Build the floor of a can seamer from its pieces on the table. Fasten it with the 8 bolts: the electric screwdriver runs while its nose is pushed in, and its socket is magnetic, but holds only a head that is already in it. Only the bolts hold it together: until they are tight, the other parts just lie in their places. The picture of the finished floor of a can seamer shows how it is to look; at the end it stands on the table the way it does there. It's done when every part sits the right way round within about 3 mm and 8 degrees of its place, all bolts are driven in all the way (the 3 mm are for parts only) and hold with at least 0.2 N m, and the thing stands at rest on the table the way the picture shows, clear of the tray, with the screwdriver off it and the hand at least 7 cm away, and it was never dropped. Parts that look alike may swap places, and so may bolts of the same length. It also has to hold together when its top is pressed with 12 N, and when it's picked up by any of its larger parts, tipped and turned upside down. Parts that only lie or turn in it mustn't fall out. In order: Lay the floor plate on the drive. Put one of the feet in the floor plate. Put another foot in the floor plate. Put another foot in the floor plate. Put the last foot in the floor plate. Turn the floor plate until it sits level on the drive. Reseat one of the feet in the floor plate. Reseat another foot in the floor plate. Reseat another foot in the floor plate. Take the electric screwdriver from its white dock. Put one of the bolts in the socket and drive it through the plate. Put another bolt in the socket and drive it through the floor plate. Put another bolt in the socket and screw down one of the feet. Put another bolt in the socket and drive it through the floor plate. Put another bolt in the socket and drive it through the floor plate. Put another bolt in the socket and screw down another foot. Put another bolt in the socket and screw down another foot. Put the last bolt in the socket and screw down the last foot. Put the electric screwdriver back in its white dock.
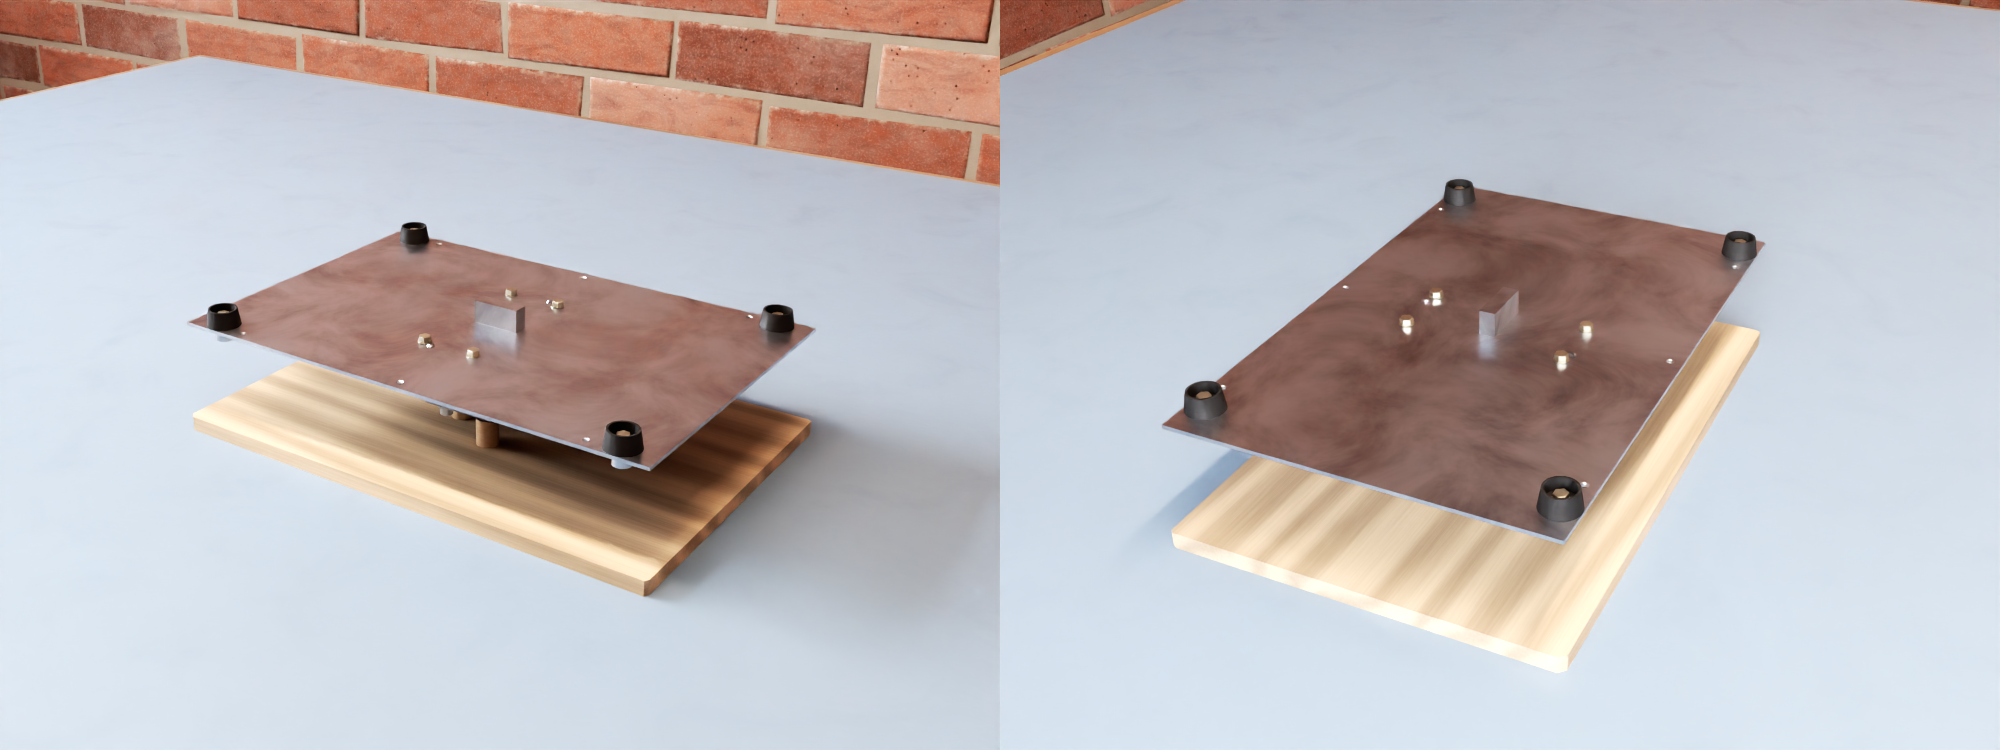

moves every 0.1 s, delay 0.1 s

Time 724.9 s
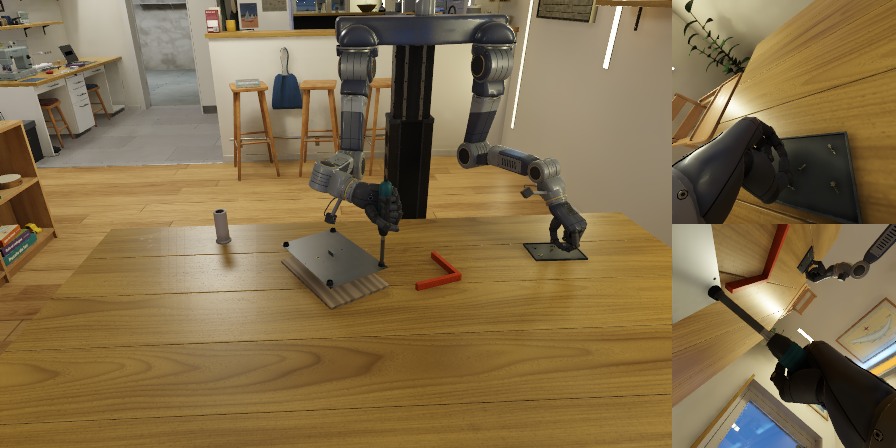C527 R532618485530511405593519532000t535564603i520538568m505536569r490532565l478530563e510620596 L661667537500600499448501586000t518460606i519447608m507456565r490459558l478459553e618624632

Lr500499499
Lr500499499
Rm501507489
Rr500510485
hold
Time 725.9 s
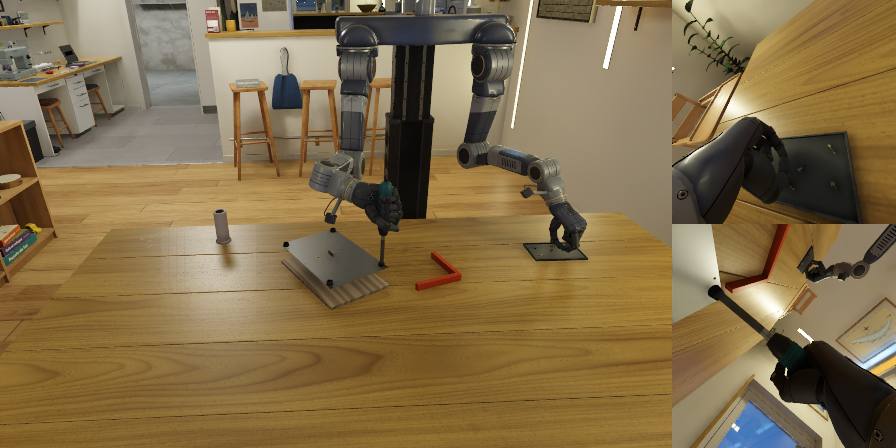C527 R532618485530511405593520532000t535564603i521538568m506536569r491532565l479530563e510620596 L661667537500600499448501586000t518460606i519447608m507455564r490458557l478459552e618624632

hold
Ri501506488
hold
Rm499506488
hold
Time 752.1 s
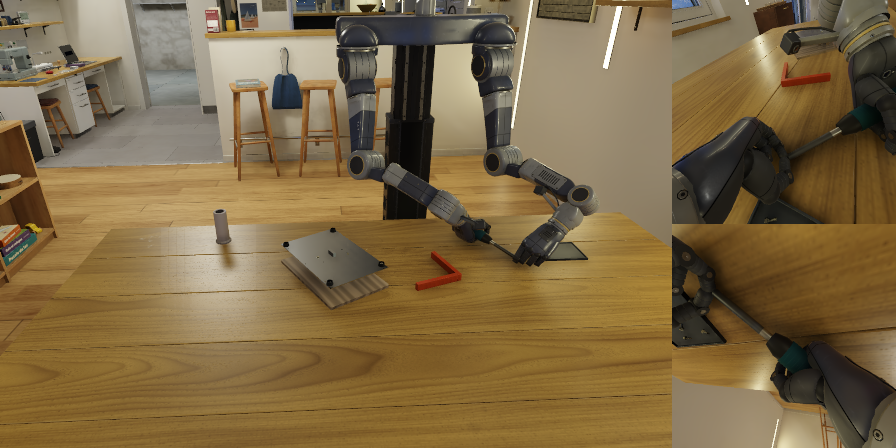C527 R613659566579502561493600505000t535564603i520538568m506536568r490532565l479530562e522619592 L626671528472592529573501569000t519460606i519449608m507455563r490457556l478458551e631619598

hold
Rr499510486
hold
Rl499510486
Rm500507489
Rr500510485
hold
hold
Rm501507489
Rl499510486
hold
hold
hold
hold
hold
Rm500507489r499510485 Li504516488
hold
hold
Rm499507489
hold
hold
hold
hold
hold
hold
hold
Rr498510485l499510485
Rm500507489
hold
hold
hold
Rr499510485
Rm501507489
hold
hold
Ri502507490
hold
Rr500510485
hold
Ri501507489m500507489
hold
hold
Rl499511485
Ri500507489m499507489r499510485
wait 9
Rm500507489
hold
hold
Rr498510485
hold
Ri501507489m501507489
hold
Rr499510485
hold
Lt505482488
hold
hold
Rm500507489 Lt504484489i503515489
Lt502492496i502507496
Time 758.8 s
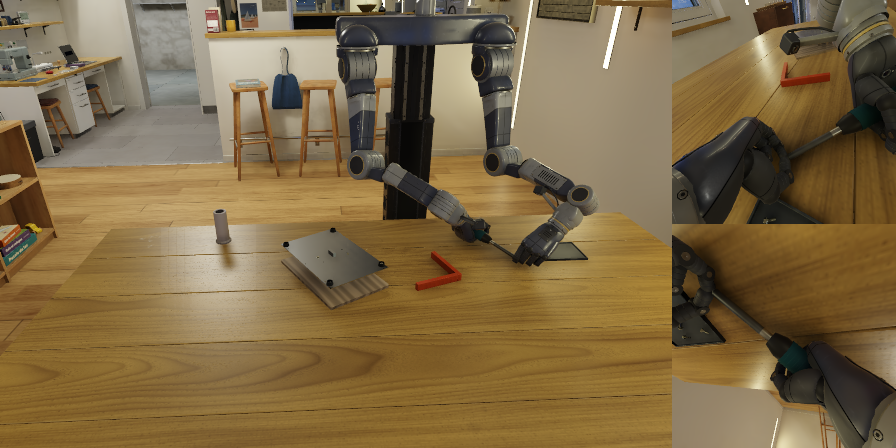C527 R613659566579502561493600505000t535564603i520538568m506536568r490532564l479530562e522619592 L626671528472592529573501569000t519460606i519449608m507455563r490457556l478458551e631619599

Rr500510485l499510485 Lt500501500i500500501
Lt499502500i498499500
Lt499503500i496497499
Lt500505501i499495500
Ri501506489m499507489 Lt500507501i499491500m500500502r500501502l500501501
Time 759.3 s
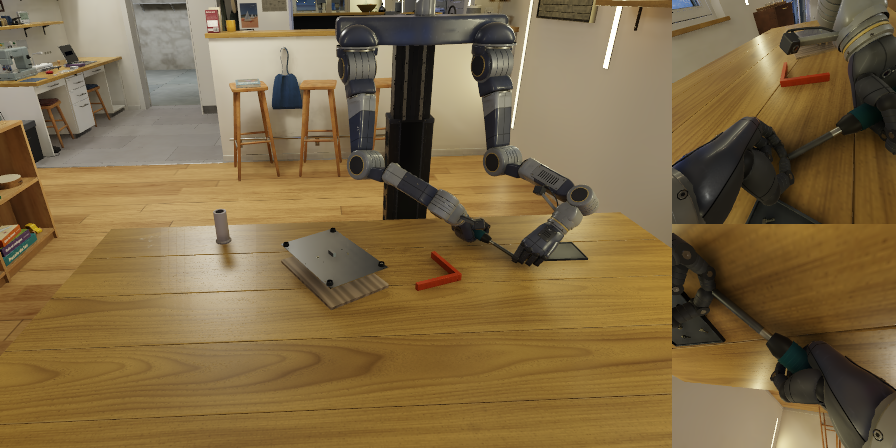C527 R613659566579502561493600505000t535564603i520538568m506536568r491532564l478530562e522619592 L626671529472592529573501569000t519462605i519447607m507455563r490457556l478458551e631619599

Lt499508502i498491501m500502507r500501504l501502505
Lt498507502i498493501m500502507l500501504
Rr499510485 Lm500501508r500501506l501502507
Lt499500500i500501500m500500505r500502506
Lt500494498i501507498m500500502r500501503l501500502
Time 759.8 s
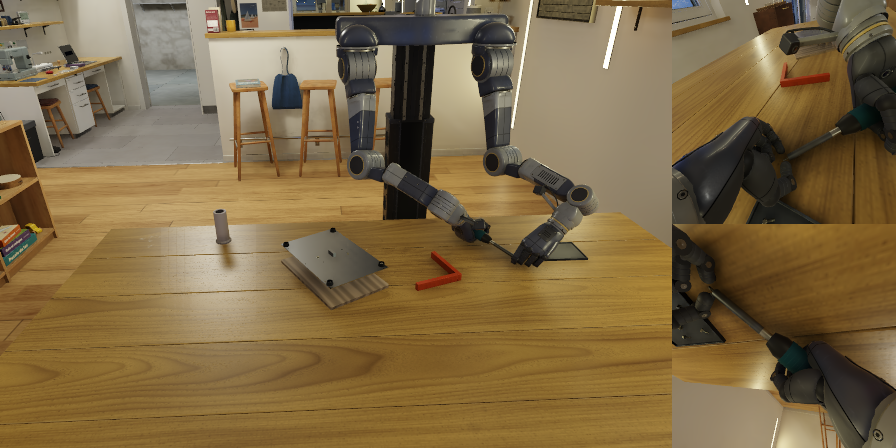C527 R613659566579502561493600505000t535564603i520538568m505536568r491532564l478530562e522619592 L626671529472592529573501569005t518467606i518438607m507457572r490459563l479461558e631619599

Rm500507489 Lt500489495i502511495m500500497r500500498l501499498
Lt500488494i502512494
Lt499503502i499496502m499500500r500500499l501500500
L499494501t499506504i499494504r500500502l500500502
L499486501t499507504i498493504m500500502
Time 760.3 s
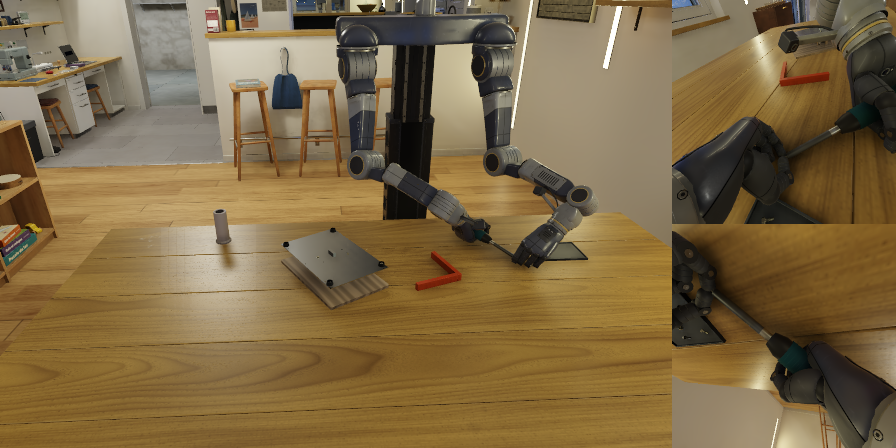C527 R613659566579502561493600505000t535564603i520538568m505536568r491532564l478530562e522619592 L626670529472592529573501568000t518463605i519443607m506457571r490459563l479461557e631619599

R497497503 L499484501500493500500t500504502i500497501m500500502r500500502l500500502
R494493506m501507489 L500486502500482500500t500500501m500500502r500500502
R493484507500501500500 L500491503500472500500t500499500i500501500m500500502
R493474505500502500500e496505512 L500496504500465500500i500501500
R489471500501511499500 L500499504501462500500
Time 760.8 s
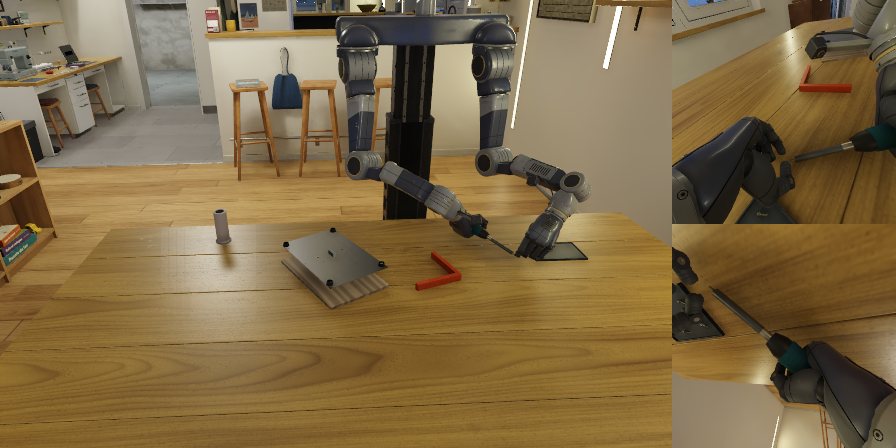C527 R610653568580502560493600506000t535564603i520538568m506536568r491532564l478530562e520621596 L626665529463591516542501591002t517466607i518440608m506457574r490459566l479461559e625624612

R483474494504522498500 L500500504501461500500
R477477489507528497500 L500500503500460500500
R475479487509530496500m500507489 L500500504500460499500
R475481487511528497500 L500500504500462500500
R476483486512526497500 L499500504500464500500
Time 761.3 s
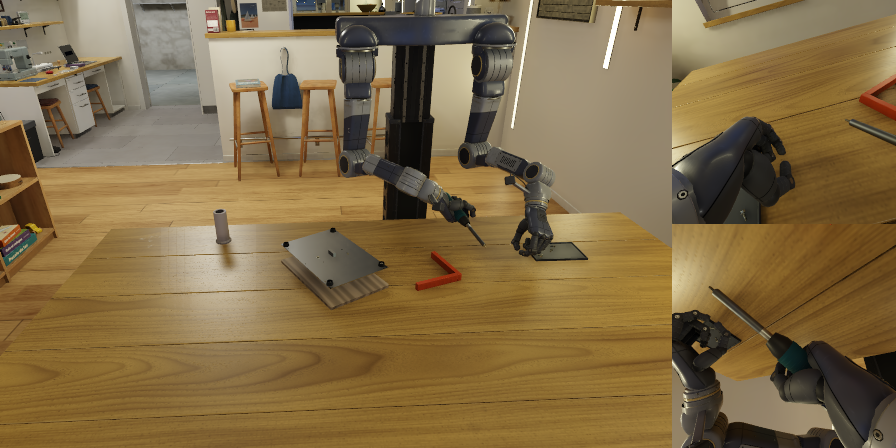C527 R599640561599492514505598521000t535564603i520538568m506536568r491532564l479530562e515625618 L626665530461592488470500595002t517466607i518441608m506457574r490459566l479461559e619624636

R476484485513524497500 L499500503500465500500
R476485485514523497500m499507489 L499499503500466500500e497496513
R474485485514522497500 L499499504500467501500
R471485483515523496500 L501500506500465501500
R468484481516524496500 L502500507500462500500
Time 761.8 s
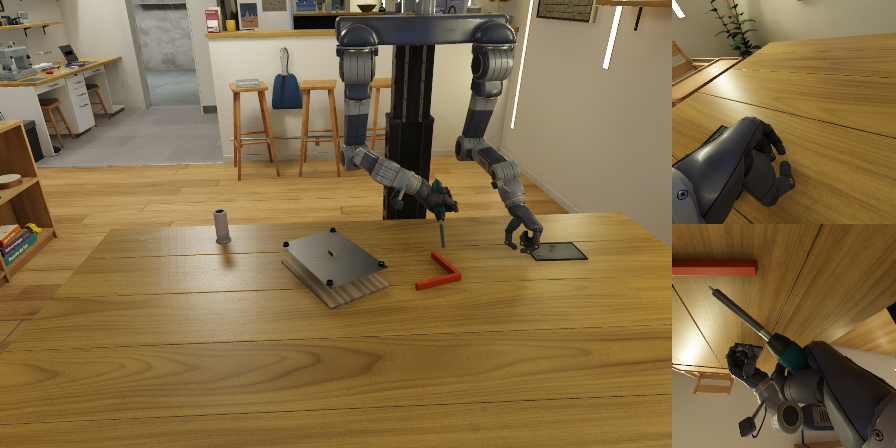C527 R585632550594489467525588540000t535564603i520538568m505536568r491532564l478530562e516624631 L626665531475591468419498559002t517466607i518441608m506457574r490459566l479461559e618622643

R465483480516524496500i501506488r498510485 L505499508500461500500
R463483479516524495500 L506499510500460500500
R462484478515524494500 L508500514500459500500
R461485479514523494500 L511500517500459500500
R461485479513522494500 L515500521501460501500
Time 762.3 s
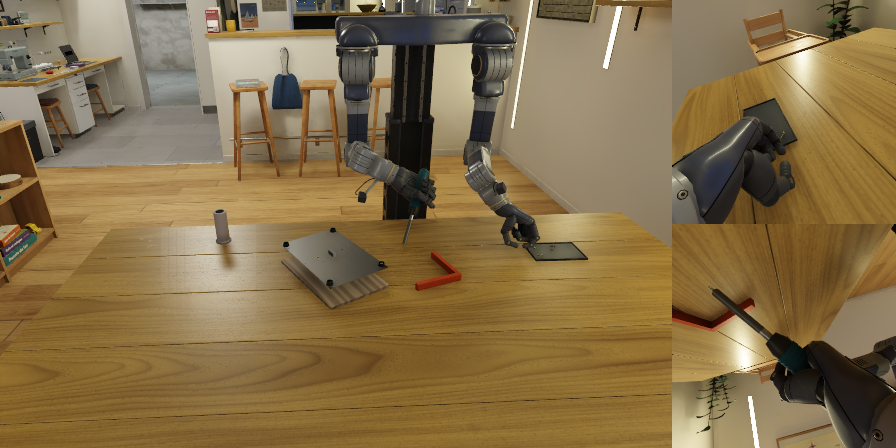C527 R564624536569496428553571547000t535564603i520538568m505536568r490532564l478530562e518623635 L631664537503591458401498488002t517466607i518441608m506457574r490459566l479461559e623624631

R461486479512521494500m500507489r499510485 L517500524501461501500
R461486479510521493500 L516500523501467501500
R460487480509521492500 L512500518501476501500
R460488481508520492500 L507500511501487501500
R459488480506519492500
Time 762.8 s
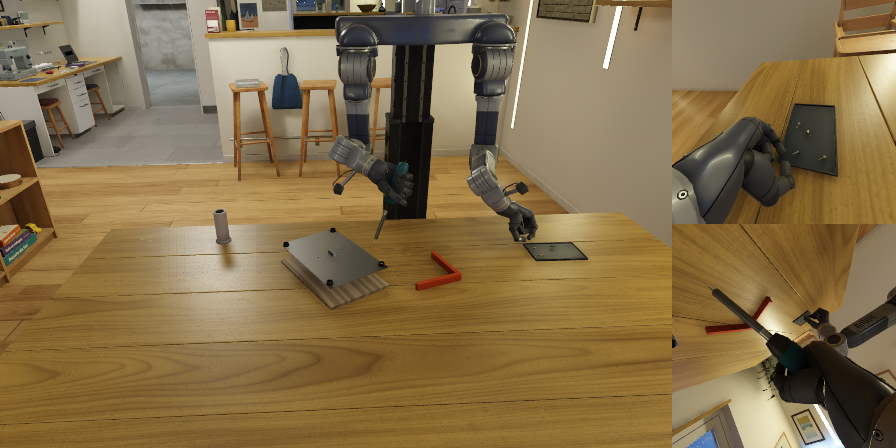C527 R541617524536505407578553533000t535564603i520538568m505536568r491532564l478530562e519624631 L639664546522591464419497441002t517466607i518441608m506457574r490459566l479461559e624625623

R459488480505519491500i500507489 L500500502
R459488481505519490500l499511485
R458489482504519490500m501507489r499510486
R458490483503518490500 L500500501500499500500
R458490483502518489500l500511485
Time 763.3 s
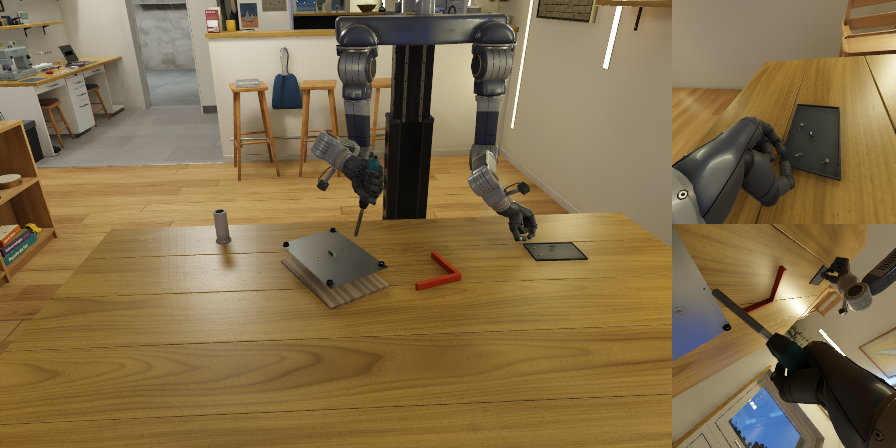C527 R516612512503508400594535506000t535564603i520538568m506536568r491532564l479530562e518625625 L639665546522591465420497440002t517466607i518441608m506457574r490459566l479461559e624625622

R459490483501517489500l499511485 L501499501500500500500
R465496486501514491500i501507489
R473503490500511493500 L500500501
R485507495500507496500m500507489
R496507499r500510486
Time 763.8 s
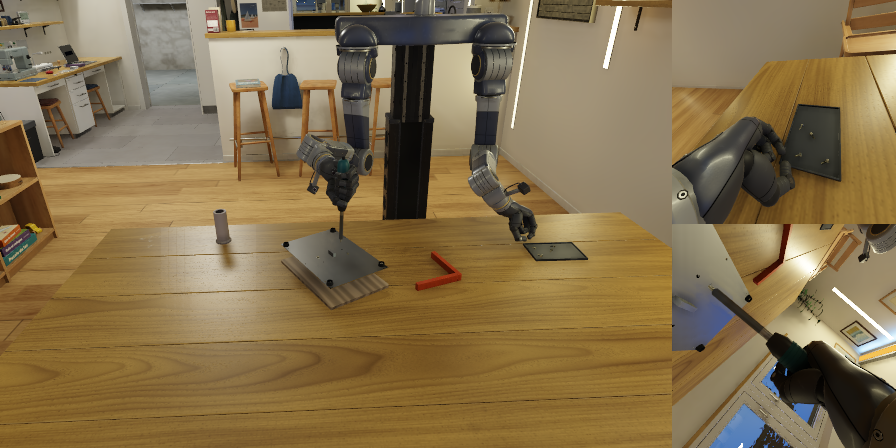C527 R498612505482510402597520484000t535564603i520538568m506536568r491532564l479530562e517625621 L639665546522591465420497440002t517466607i518441608m506457574r490459566l479461559e624625622

hold
R501501502501500499500
R501499502m499507489
hold
Rr499510486
hold
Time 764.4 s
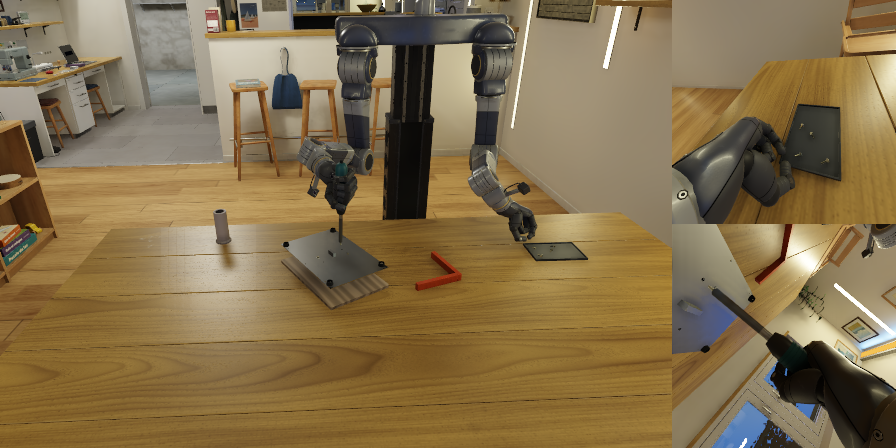C527 R499613505481511402597519483000t535564603i520538568m505536568r491532564l479530562e517625621 L639665546522591465420497440002t517466607i518441608m506457574r490459566l479461559e624625622

hold
hold
Rl499510486
hold
hold
hold
Rm500507489
Ri501507490r498510486
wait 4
Rr499510486
hold
hold
hold
Rm501507489
hold
hold
hold
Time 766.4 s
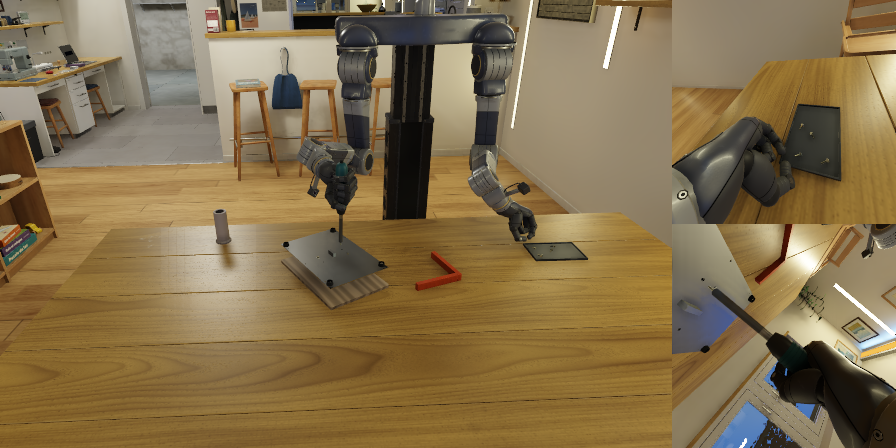C527 R499613505481511402597519483000t535564603i520538568m506536568r491532564l479530562e517625621 L639665546522591465420497440002t517466607i518441608m506457574r490459566l479461559e624625622

hold
hold
Rm500507489r500510486
Ri501507489
hold
Rm499507489
Rr499510486
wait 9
Rr498510486
hold
Rm500507490
R501501501
R502504500r499510486
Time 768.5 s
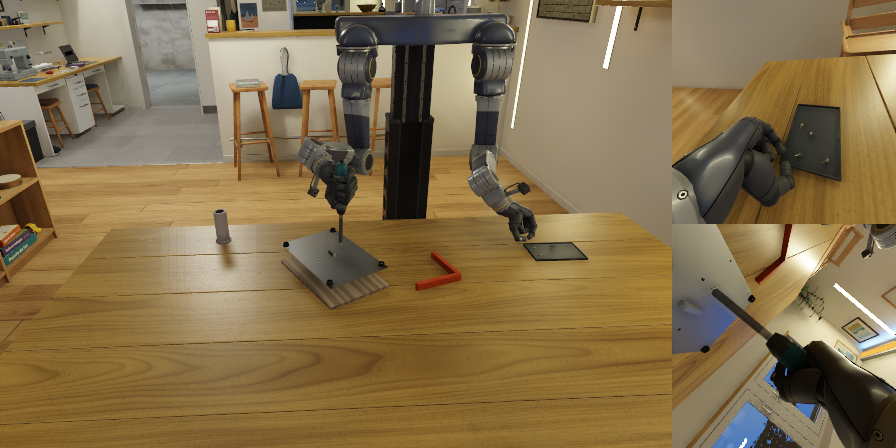C527 R499613505481511402597519483000t535564603i520538568m505536568r490532564l479530562e517625621 L639665546522591465420497440002t517466607i518441608m506457574r490459566l479461559e624625622

R503505500
R502504500
R501504501
R500504501
R500504501
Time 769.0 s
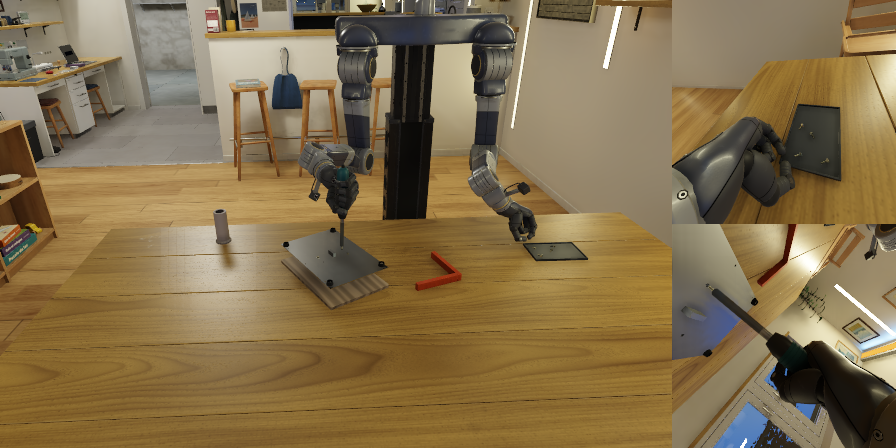C527 R499616505481511402597519483000t535564603i520538568m505537568r491532564l479530562e518625622 L639665546522591465420497440002t517466607i518441608m506457574r490459566l479461559e624625622

Rm501506489
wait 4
Rm500507489
hold
Ri500507489
hold
Rr500510486
Rm499507489
R501500501
R501501501r499510486
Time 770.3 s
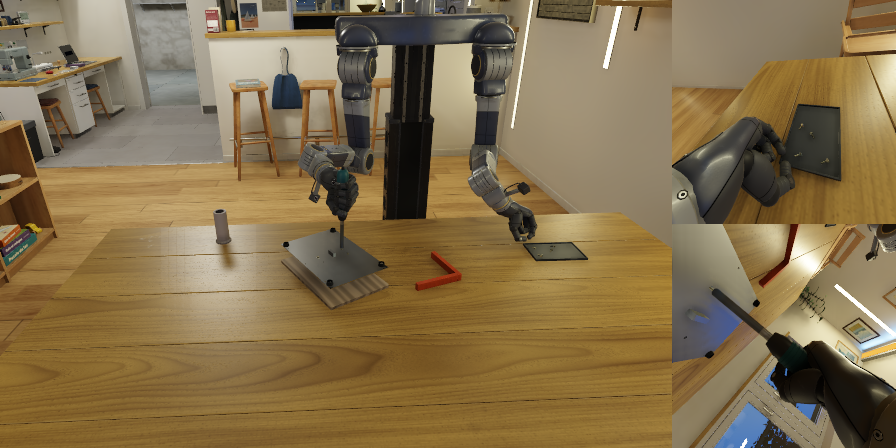C527 R499617505481511402597519483000t535564603i520538568m505536568r491532564l479530562e518625622 L639665546522591465420497440002t517466607i518441608m506457574r490459566l479461559e624625622

R501501502
R500500502
hold
Ri501506489
hold
hold
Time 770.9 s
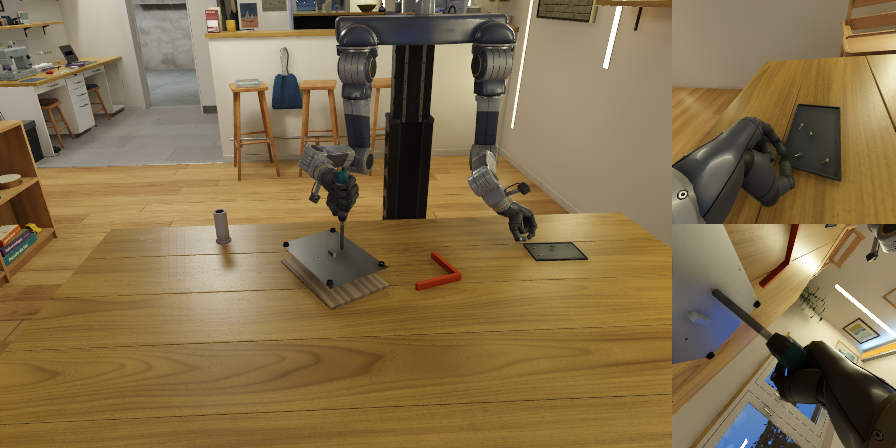C527 R499617505481511402597519483000t535564603i520538568m505536568r491532564l479530562e518625623 L639665546522591465420497440002t517466607i518441608m506457574r490459566l479461559e624625622

hold
Rm500507489
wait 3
R501501502
R501502502
R501504502m501507489
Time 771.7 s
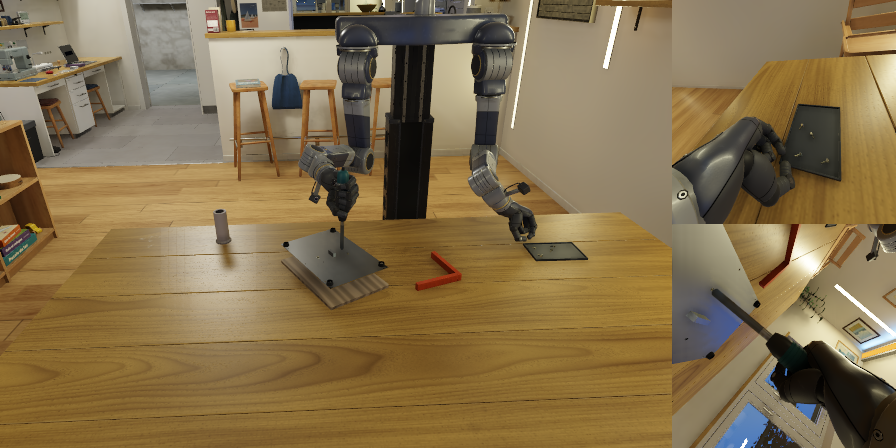C527 R499618505481511402597519483000t535564603i520538568m505536568r491532564l478530562e518625623 L639665546522591465420497440002t517466607i518441608m506457574r490459566l479461559e624625622

R500505503
R500505503
R501506502
hold
hold
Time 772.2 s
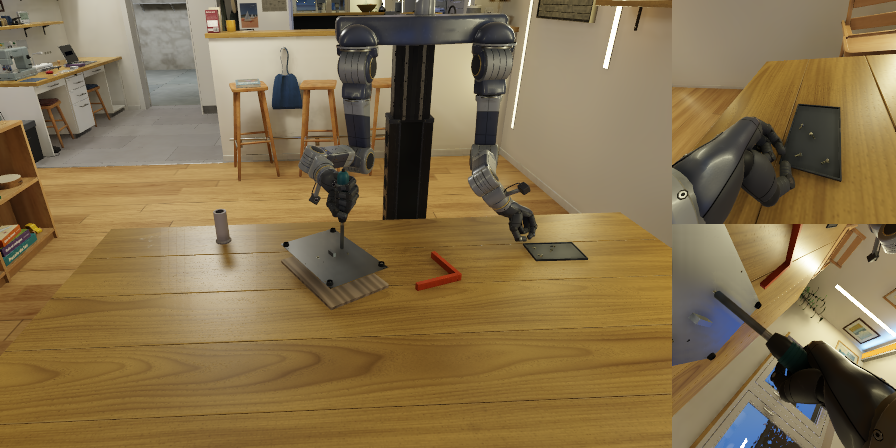C527 R499618505481511402597519483000t535564603i520538568m506536568r491532564l478530562e518625623 L639665547522591465420497440002t517466607i518441608m506457574r490459566l479461559e624625622

hold
Rm500506489r499510486
hold
hold
hold
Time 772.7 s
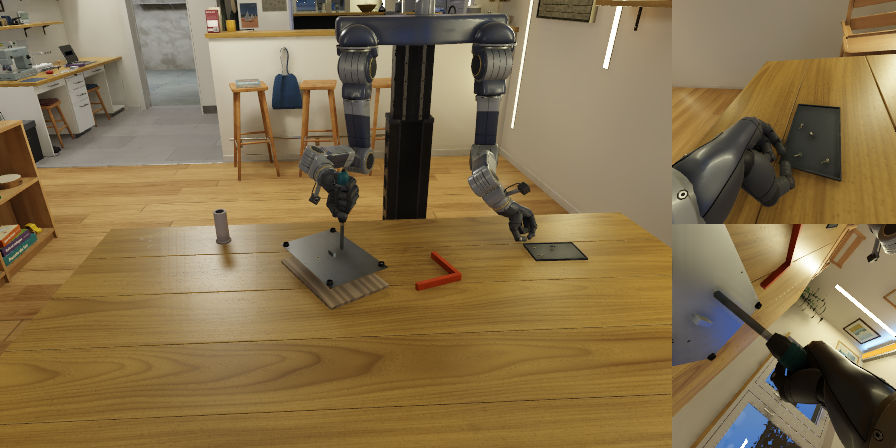C527 R499618505481511402597519483000t535564603i520538568m506536568r491532564l478530562e518625623 L639665546522591465420497440002t517466607i518441608m506457574r490459566l479461559e624625622

hold
hold
Ri501506488
Rm500507489
hold
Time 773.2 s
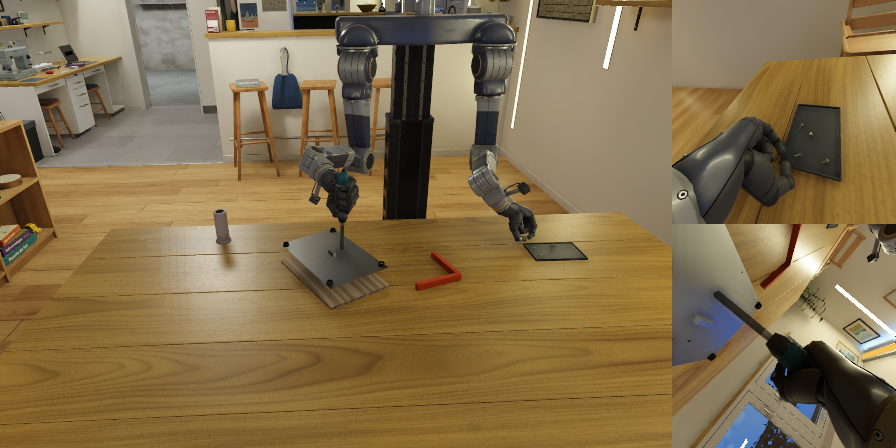C527 R499619505481511402597519483000t535564603i520538568m506536568r491532564l478530562e518625623 L639665546522591465420497440002t517466607i518441608m506457574r490459566l479461559e624625622

hold
hold
hold
hold
hold
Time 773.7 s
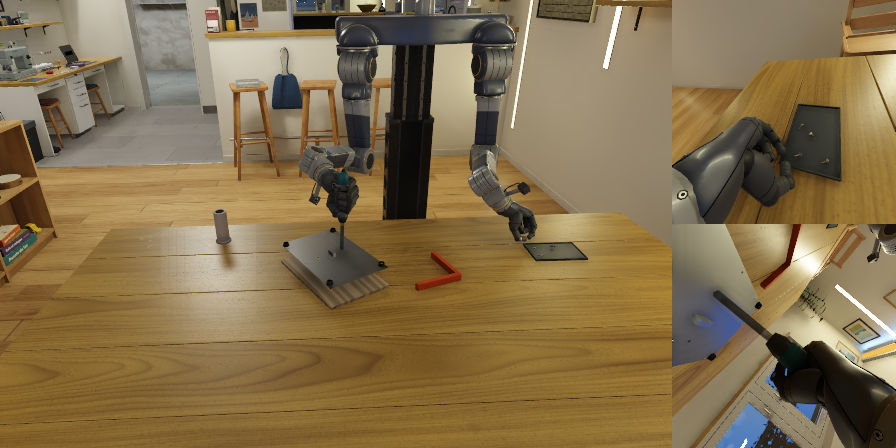C527 R499619505481511402597519483000t535564603i520538568m506536568r491532564l478530562e518625623 L639665546522591465420497440002t517466607i518441608m506457574r490459566l479461559e624625622

hold
R501504503
R501505503
hold
R500505502i501506489m499507489
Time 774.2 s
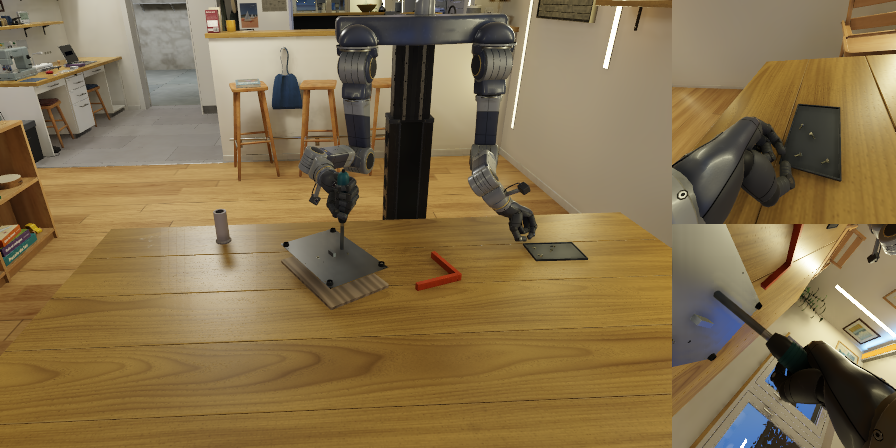C527 R499619505481511402597519483000t535564603i520538568m506536568r491532564l478530562e518625623 L639665546522591465420497440002t517466607i518441608m506457574r490459566l479461559e624625622

hold
hold
hold
R501504502
hold
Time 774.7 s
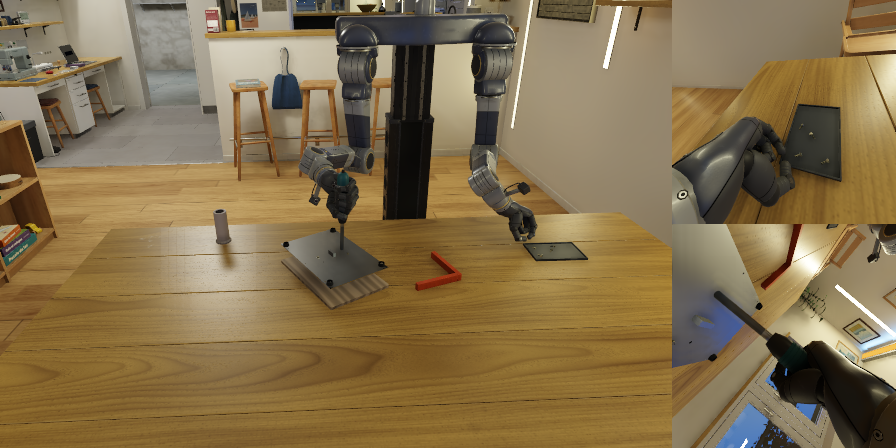C527 R499619505481511402597519483000t535564603i520538568m505536568r491532564l478530562e518625623 L639665546522591465420497440002t517466607i518441608m506457574r490459566l479461559e624625622

R501505502m500507489
Rl499510486
Rm501506489
hold
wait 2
R501505503
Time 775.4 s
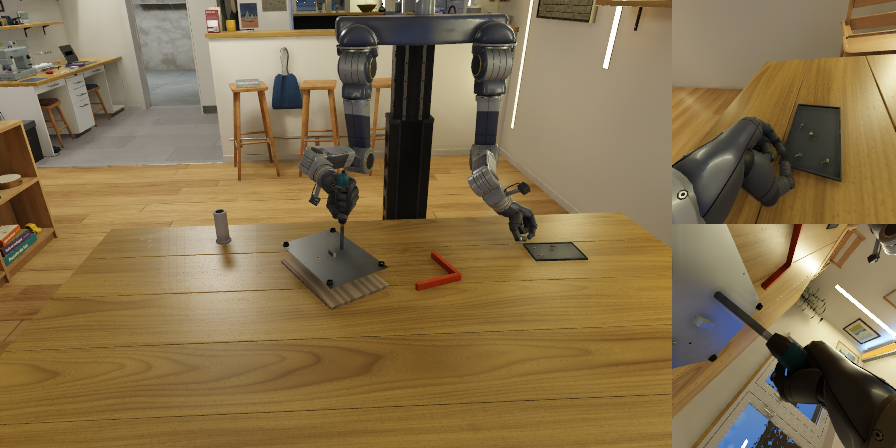C527 R499619505481511402597519483000t535564603i520538568m506537568r491533565l478531562e518625623 L639665546522591465420497440002t517466607i518441608m506457574r490459566l479461559e624625622

hold
Rl499510485
Rl500510485
R500503502l499510485
R500499501
R500497500r499509485
Rl500510485
Rl499510485
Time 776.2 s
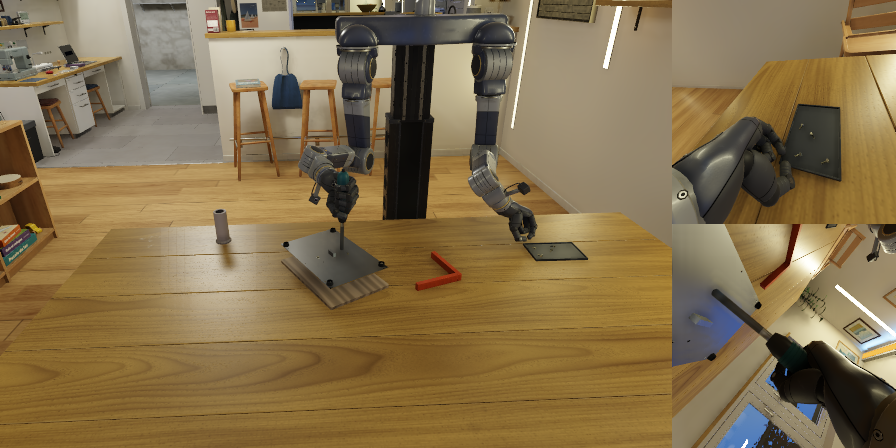C527 R499618505481511402597519484000t535564603i520538568m506537568r491533564l478530562e518625623 L639665546522591465420497440002t517466607i518441608m506457574r490459566l479461559e624625622

hold
hold
hold
hold
hold
hold
hold
hold
hold
Rl500510485
Rm500506488
hold
hold
hold
hold
Rm500506489l499510485
hold
hold
hold
hold
Rr500510485
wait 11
Rr499509485
hold
hold
hold
hold
hold
Ri500507489
hold
Rm500507490
hold
hold
hold
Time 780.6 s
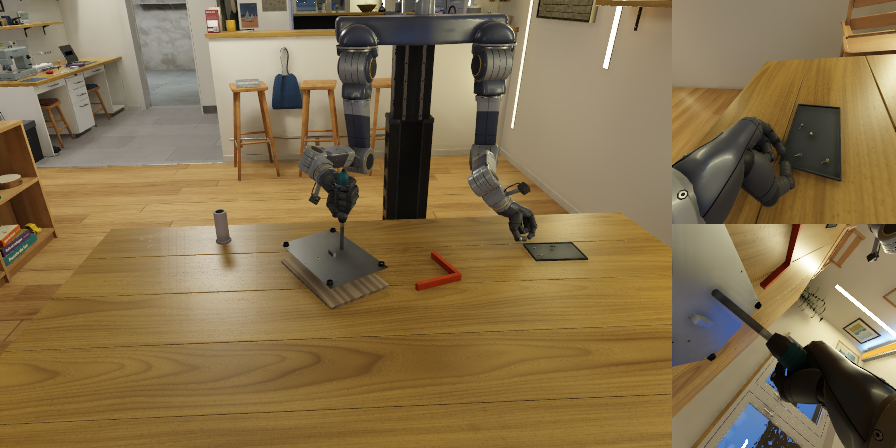C527 R499619505481511402597519484000t535564603i520538568m505537568r491533564l478530562e518625623 L639665546522591465420497440002t517466607i518441608m506457574r490459566l479461559e624625622

hold
Ri501506489
hold
hold
hold
hold
hold
Rm500506489
hold
hold
Rr499510486
hold
hold
Ri501506489
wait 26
Rl500510484
hold
hold
hold
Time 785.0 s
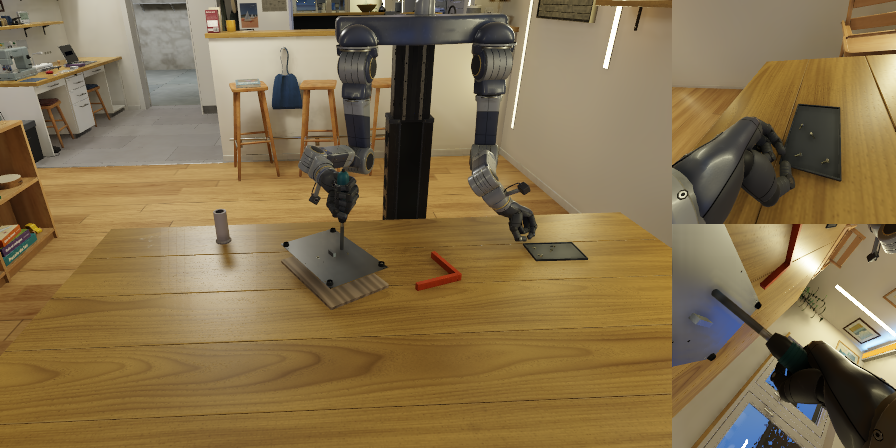C527 R499619505481511402597519484000t535564603i520538568m505536568r491533564l479530562e518625623 L639665546522591465420497440002t517466607i518441608m506457574r490459566l479461559e624625622

hold
Rr500510486
Rl499510485
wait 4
L504502498
L509506494
L511509493
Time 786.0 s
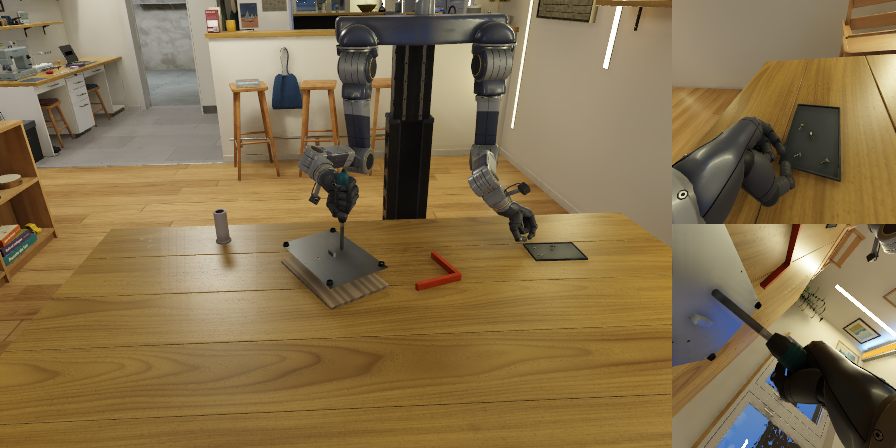C527 R499618505481511402597519484000t535564603i520538568m505536568r491533564l478530562e518625623 L640665546522591465420497440002t517466607i518441608m506457574r490459566l479461559e624625622

Rr499510486 L509509495
L505508498
L502508500
L500505501
Rm501506489
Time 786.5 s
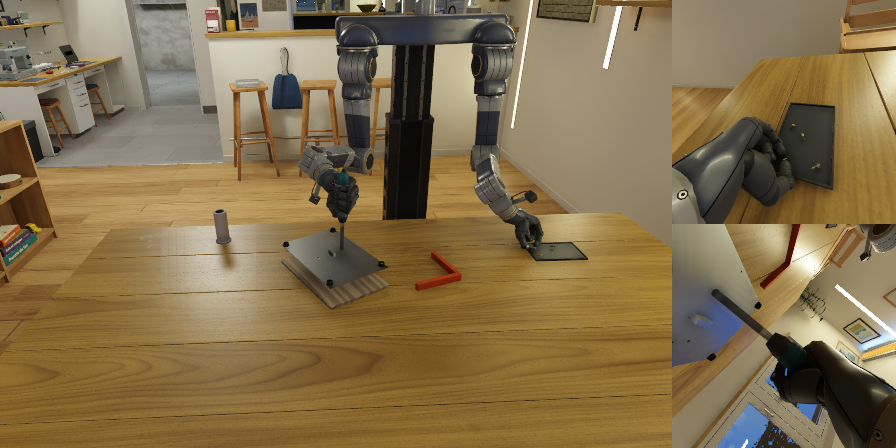C527 R499618505481511402597519484000t535564603i520538568m505536568r491533564l478530562e518625623 L643669543523591465420497440001t518465606i519441608m506457574r490459566l479461559e624624621

L500504501501500501500
Li500502500
Lt499498501i500505500
L500503502
Rm500506489 Lt499497501i500505500
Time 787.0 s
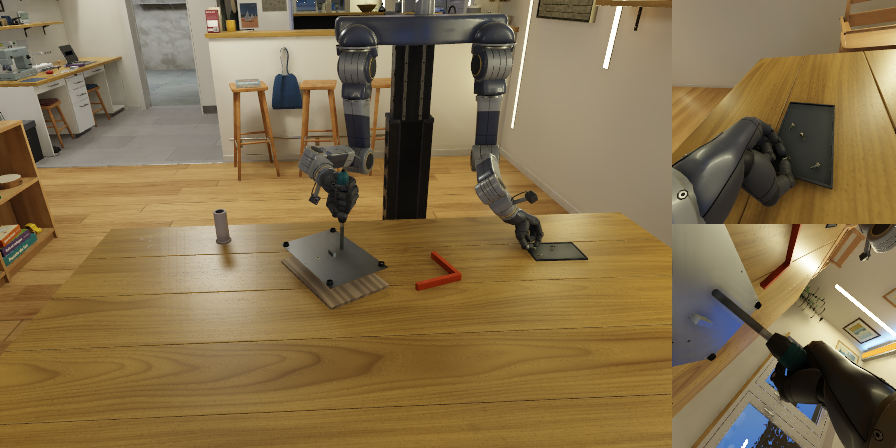C527 R499619505481511402597519483000t535564603i520538568m506536568r491533564l478530562e518625623 L643670543522591465420496440000t518463606i519444608m506457574r490459566l479461559e624624620

Li500504500
Lt499498500
L500502502t499497500i500502500
Rl500511486 L500500502t499496500
L500498502t499500499i500501499
